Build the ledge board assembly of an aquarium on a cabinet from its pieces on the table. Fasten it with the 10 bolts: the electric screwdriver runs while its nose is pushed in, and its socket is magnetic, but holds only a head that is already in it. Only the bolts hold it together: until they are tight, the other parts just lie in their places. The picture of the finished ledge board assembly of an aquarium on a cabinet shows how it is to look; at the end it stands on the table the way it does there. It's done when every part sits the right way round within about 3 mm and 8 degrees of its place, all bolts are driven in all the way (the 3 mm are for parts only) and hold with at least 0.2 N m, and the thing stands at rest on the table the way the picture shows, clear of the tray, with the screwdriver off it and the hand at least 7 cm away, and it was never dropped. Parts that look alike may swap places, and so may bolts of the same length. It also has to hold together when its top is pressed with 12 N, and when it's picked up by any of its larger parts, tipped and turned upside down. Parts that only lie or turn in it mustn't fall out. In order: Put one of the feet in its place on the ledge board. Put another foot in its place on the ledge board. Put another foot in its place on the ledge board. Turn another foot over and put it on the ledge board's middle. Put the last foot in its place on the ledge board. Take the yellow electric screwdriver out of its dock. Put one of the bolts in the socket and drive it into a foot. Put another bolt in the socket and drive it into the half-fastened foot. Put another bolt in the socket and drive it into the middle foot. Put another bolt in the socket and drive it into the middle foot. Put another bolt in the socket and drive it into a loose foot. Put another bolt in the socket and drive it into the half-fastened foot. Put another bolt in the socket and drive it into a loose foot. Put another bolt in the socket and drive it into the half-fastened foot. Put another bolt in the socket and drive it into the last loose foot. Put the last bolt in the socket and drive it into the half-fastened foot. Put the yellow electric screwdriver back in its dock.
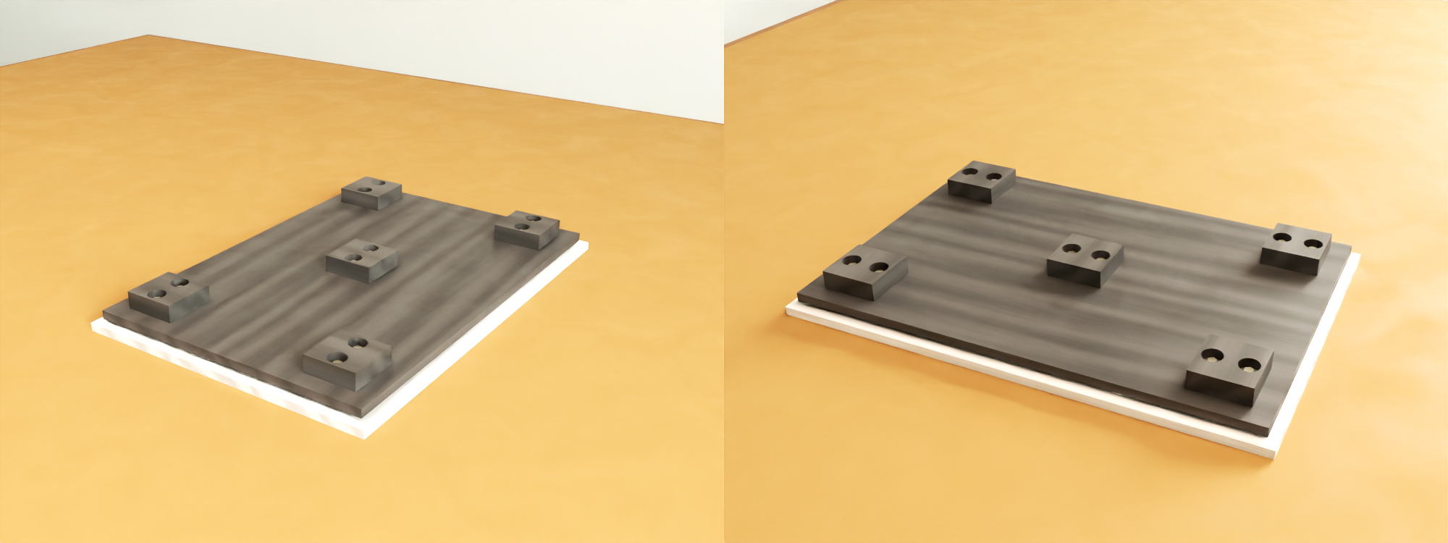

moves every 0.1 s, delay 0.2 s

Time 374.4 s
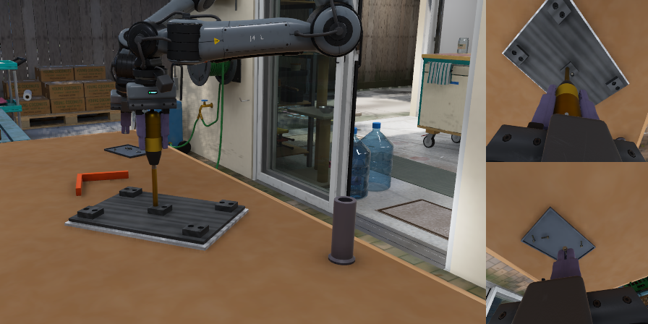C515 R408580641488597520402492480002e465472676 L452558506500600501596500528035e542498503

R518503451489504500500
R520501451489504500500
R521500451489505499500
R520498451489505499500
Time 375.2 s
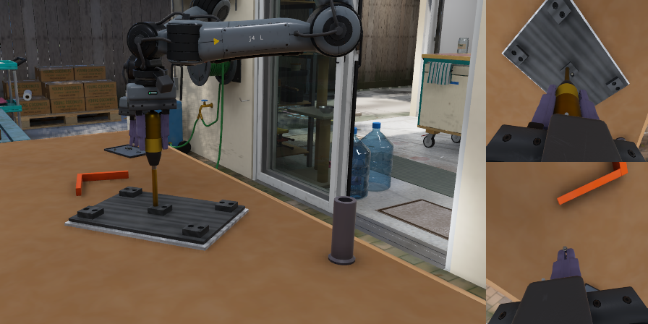C515 R425580593489598485401489499002e476483666 L452558507500600500596500528035e543498502

R518498450489504499500
R519498451489504499500
R520498451488505500500 L502505500
R521499452488505500500
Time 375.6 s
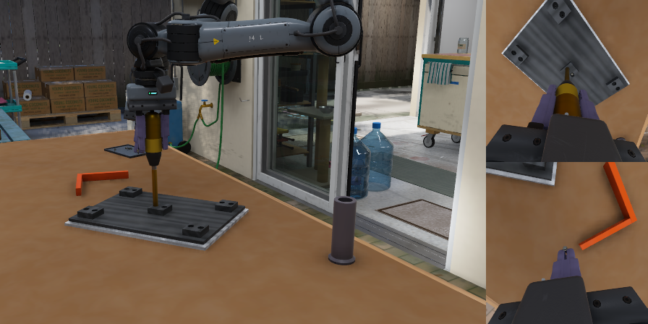C515 R432579573489595471401490507002e482489657 L452559507500600500596500528035e542498502

R521501452489504500500 L502505500
R520501451489504500500
R520500451489505500500
R522498452489505500500 L502505500
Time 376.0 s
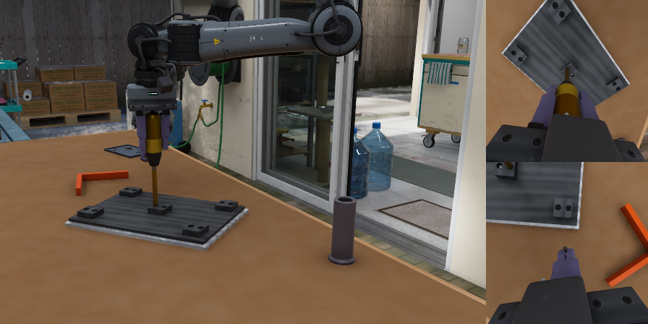C515 R441579551486589456402492516002e487493648 L452559507500600500596500528035e543498502

R523497452488505500500 L502506500
R520496452489504499500
R515502457489504499500 L502506500
R511514468489504499500 L502506499
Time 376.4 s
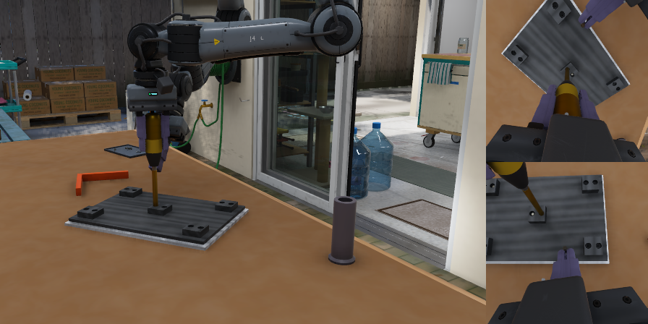C515 R450578529483580442403496524002e493496636 L452559507499600500596501528035e543498501

R509523481491503499500
R505523493495502499500
R501519500 L502506499
R500513502
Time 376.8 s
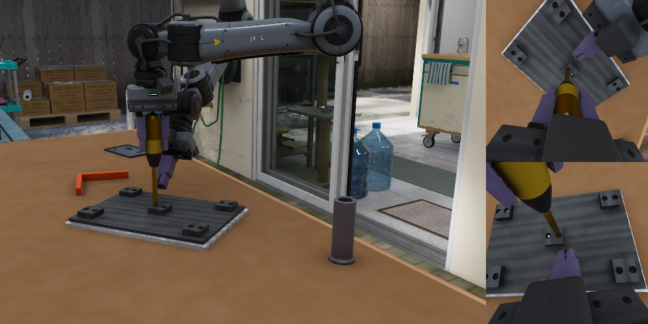C515 R453586519481572433404501529002e494498627 L453559506499600501596500528035e543498502

R500507501
R500504500
R499502500
R499501500
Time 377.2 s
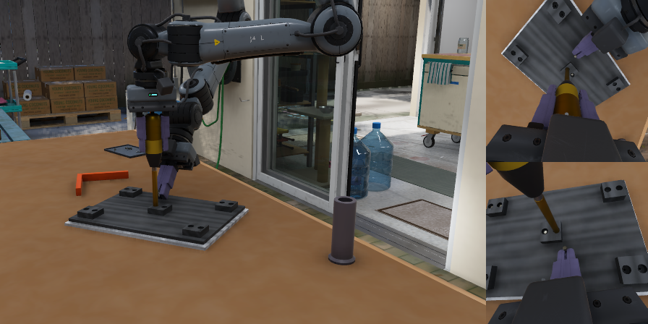C515 R453590519481572433404501529002e493498625 L452559506499600501596500528035e543498502

R500502501
R501503501
R500503500
R500502500
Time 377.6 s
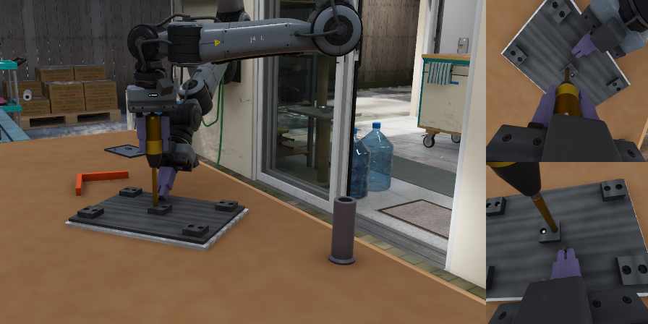C515 R453591519481572433404501529002e492498624 L452559506499600501596500528035e543498502

hold
hold
hold
hold
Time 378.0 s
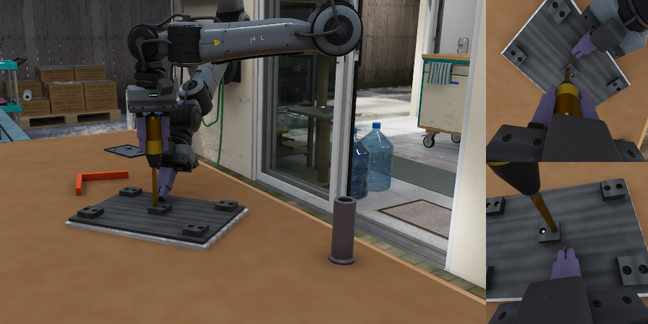C515 R453591519481572433404501529002e492498624 L452559506499600501596500528035e543498502

hold
hold
hold
hold
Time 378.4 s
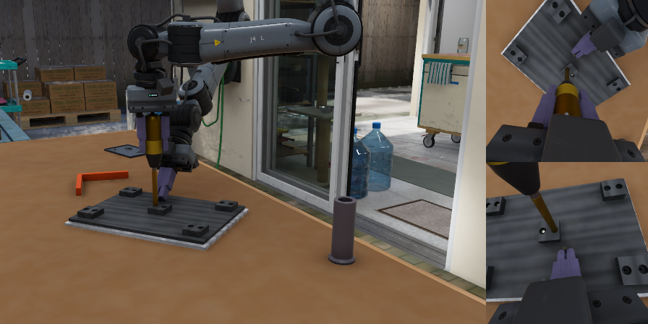C515 R453591519481572433404501529002e492498624 L452559506499600501596500528035e543498502

hold
hold
hold
hold
